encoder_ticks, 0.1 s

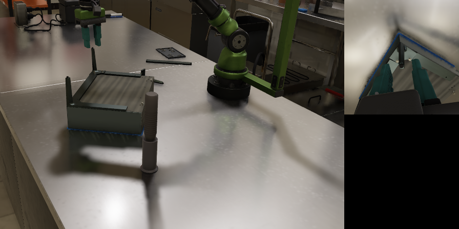R joints 18 41 -12 59 -23 100 25, 478 -217 189, -4 2 -100, -99 -10 4, 32. Camera 977 1098 604, -49 -75 -44, -85 52 5
2256,2520,1912,2717,1786,3185,2330,32

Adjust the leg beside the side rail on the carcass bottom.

2256,2519,1913,2720,1787,3181,2331,32
